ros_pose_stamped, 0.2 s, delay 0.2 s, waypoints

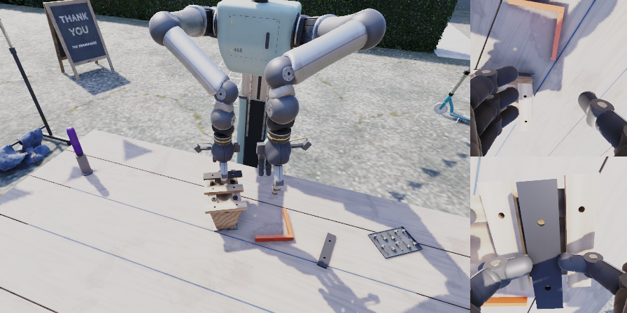R 525 27 147, -1 -1 -100, -90 -44 1, 23, tips 0 -24 130, 23 83 142, 0 16 132, -23 83 142. L 625 217 266, 0 0 -100, 90 44 0, 59, tips 0 39 145, 23 -38 146, 0 -38 146, -23 -38 147. Base. Camera 1225 291 807, -75 -24 -61, -32 95 3
right_pose: {position: {x: 0.5247, y: 0.0270, z: 0.1472}, orientation: {x: 0.849, y: -0.528, z: -0.002, w: 0.005}}
right_gripper: {position: 0.0231}
right_thumb: {thumb_x: 0.0000, thumb_y: -0.0243, thumb_z: 0.1304}
right_index: {index_x: 0.0230, index_y: 0.0834, index_z: 0.1423}
right_middle: {middle_x: 0.0000, middle_y: 0.0165, middle_z: 0.1316}
right_ring: {ring_x: -0.0230, ring_y: 0.0833, ring_z: 0.1424}
left_pose: {position: {x: 0.6251, y: 0.2174, z: 0.2658}, orientation: {x: 0.530, y: 0.848, z: 0.000, w: 0.000}}
left_gripper: {position: 0.0594}
left_thumb: {thumb_x: 0.0000, thumb_y: 0.0394, thumb_z: 0.1449}
left_index: {index_x: 0.0230, index_y: -0.0379, index_z: 0.1462}
left_middle: {middle_x: 0.0000, middle_y: -0.0377, middle_z: 0.1465}
left_ring: {ring_x: -0.0230, ring_y: -0.0383, ring_z: 0.1466}
base: {forward: 0.0000, left: 0.0000, turn_left: 0.000}

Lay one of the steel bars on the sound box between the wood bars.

right_pose: {position: {x: 0.5241, y: 0.0272, z: 0.1423}, orientation: {x: 0.849, y: -0.528, z: -0.003, w: 0.002}}
right_gripper: {position: 0.0082}
right_thumb: {thumb_x: 0.0000, thumb_y: -0.0043, thumb_z: 0.1174}
right_index: {index_x: 0.0230, index_y: 0.0819, index_z: 0.1431}
right_middle: {middle_x: 0.0000, middle_y: -0.0115, middle_z: 0.1116}
right_ring: {ring_x: -0.0230, ring_y: 0.0813, ring_z: 0.1434}
left_pose: {position: {x: 0.6248, y: 0.2170, z: 0.2660}, orientation: {x: 0.530, y: 0.848, z: 0.000, w: 0.000}}
left_gripper: {position: 0.0596}
left_thumb: {thumb_x: 0.0000, thumb_y: 0.0398, thumb_z: 0.1450}
left_index: {index_x: 0.0230, index_y: -0.0383, index_z: 0.1462}
left_middle: {middle_x: 0.0000, middle_y: -0.0381, middle_z: 0.1465}
left_ring: {ring_x: -0.0230, ring_y: -0.0385, ring_z: 0.1467}
base: {forward: 0.0002, left: 0.0002, turn_left: 0.000}
